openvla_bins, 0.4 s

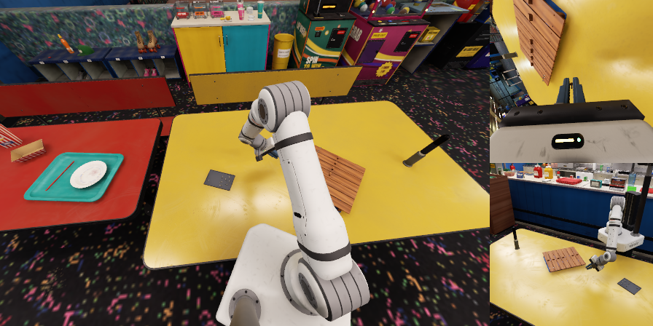R 169 -38 864, 70 39 59, -71 40 57, 6. Base. Head 22 55. Camera 785, 0 -57 -82

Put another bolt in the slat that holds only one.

178 120 133 62 119 62 0 128 128 128 128 128
